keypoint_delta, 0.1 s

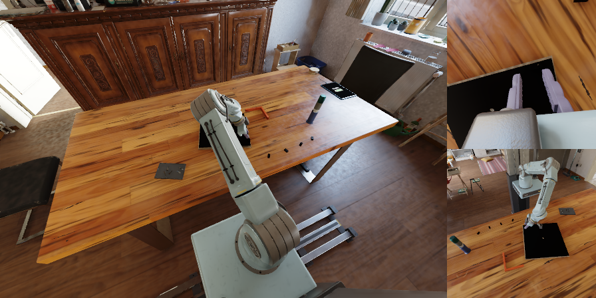R 138 675 696, 51 86 -1, -3 0 -100, 32. Base. Camera 744, 0 77 64, 100 0 0

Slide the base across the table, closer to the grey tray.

R503487525484513490471513491
